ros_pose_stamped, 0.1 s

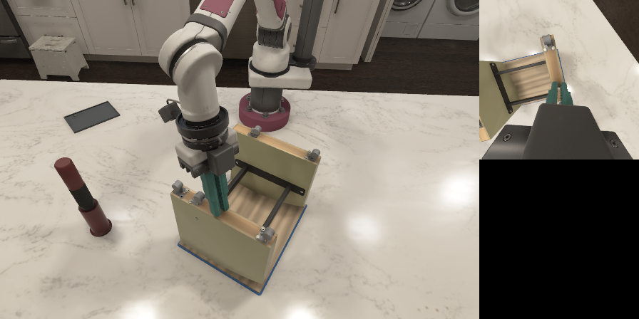R 515 -118 204, 14 13 -98, 66 -75 0, 6. Camera 796 -96 610, -69 2 -72, -1 100 4
pose: {position: {x: 0.5148, y: -0.1184, z: 0.2043}, orientation: {x: -0.930, y: -0.354, z: -0.089, w: 0.034}}
gripper: {position: 0.0060}

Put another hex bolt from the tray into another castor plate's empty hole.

pose: {position: {x: 0.5148, y: -0.1184, z: 0.2073}, orientation: {x: -0.931, y: -0.352, z: -0.089, w: 0.034}}
gripper: {position: 0.0000}
